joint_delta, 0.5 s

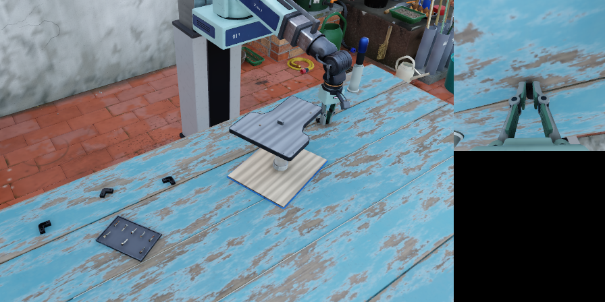R joints -5 75 37 37 0 -75 19, 564 46 25, 0 0 -100, -24 -97 0, 12. Torso joints 665. Base. Camera 1346 -913 878, -63 43 -65, 56 83 0

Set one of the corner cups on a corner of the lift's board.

R545581504504501431606488
